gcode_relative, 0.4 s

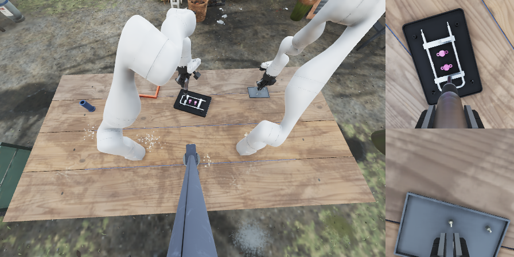R 480 -517 50, 0 0 -100, 24 -97 0, 8. L 422 18 197, -1 1 -100, -80 60 2, 34. Camera -104 -3 800, 36 -2 -93, -5 -100 0

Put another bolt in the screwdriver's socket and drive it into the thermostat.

T1 G91 G1 X1.2 Y-0.2 Z-5.2 A0.0 B0.0 C0.0 S9.0
T2 G91 G1 X-1.1 Y3.7 Z-2.0 A0.0 B0.0 C0.0 S0.3
